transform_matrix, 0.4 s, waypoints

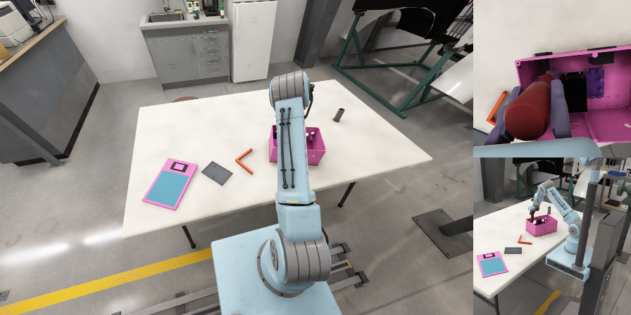R 678 -288 956, 38 -10 -92, -26 -97 0, 34. Base. Camera 13 166 1567, 61 -16 -78, -25 -97 0
matrix: 0.890 -0.258 0.375 0.678 -0.236 -0.966 -0.103 -0.288 0.389 0.003 -0.921 0.956; gripper: 0.034
base: 0.000 0.000 0.000

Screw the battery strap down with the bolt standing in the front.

matrix: 0.892 -0.258 0.371 0.678 -0.236 -0.966 -0.104 -0.288 0.386 0.005 -0.923 0.952; gripper: 0.025
